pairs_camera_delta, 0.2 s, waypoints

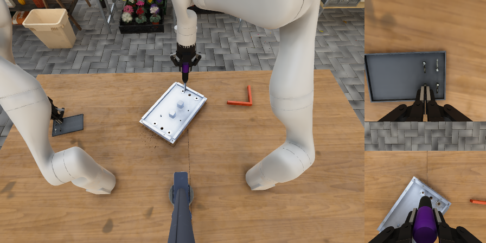R 15 -247 818, -1 47 88, 100 -2 2, 31. L -625 -11 901, 0 49 87, -97 20 -11, 1. Camera 808, 0 -49 -87

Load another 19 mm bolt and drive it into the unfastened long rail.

R: position x=+0 y=+4 z=+6 rotation rx=-0.1 ry=-0.2 rz=+0.1 grip=-30 | L: position x=+1 y=+1 z=+2 rotation rx=-0.1 ry=+0.1 rz=+0.0 grip=-1
